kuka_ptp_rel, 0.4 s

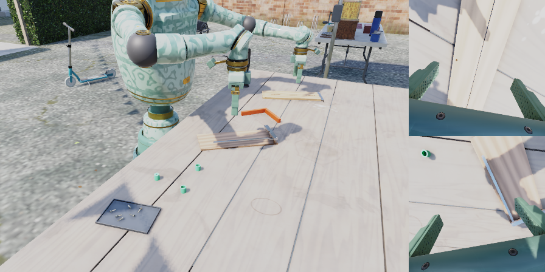R joints 85 49 -83 108 117 -110 74, 466 -230 195, 0 0 -100, -34 94 0, 110. L joints 66 49 -58 61 103 -105 58, 551 455 108, -1 -1 -100, 32 -95 0, 110. Torso joints 329. Base. Camera 778 -1099 577, -39 79 -48, 90 44 0

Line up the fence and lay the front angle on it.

L: PTP_REL {A1 -0.87, A2 0.02, A3 -0.05, A4 0.32, A5 -0.92, A6 1.35, A7 -0.30}
